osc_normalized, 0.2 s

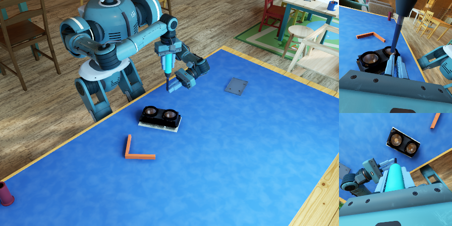R 390 21 282, 1 0 -100, -37 -93 0, 34. L 383 44 134, -23 -92 -33, -97 24 2, 8. Base. Camera 1231 -883 1056, -51 56 -65, 73 68 2

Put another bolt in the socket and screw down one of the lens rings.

[0.207, -0.026, -0.101, 0.000, 0.000, 0.000, 1.00, 0.024, -0.090, 0.017, 0.120, -0.002, 0.293, 0.84, 0.000, 0.000, 0.000]
